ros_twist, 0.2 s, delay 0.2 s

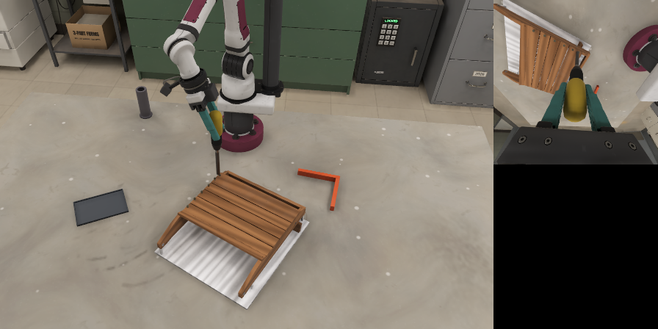R 283 -13 254, 3 33 -94, -100 9 0, 35. Camera 1176 185 997, -72 -10 -69, -13 99 0

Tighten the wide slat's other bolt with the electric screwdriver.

twist: {linear: {x: 0.006, y: -0.004, z: 0.000}, angular: {x: 0.01, y: -0.02, z: 0.01}}
gripper: {position: 0.026}
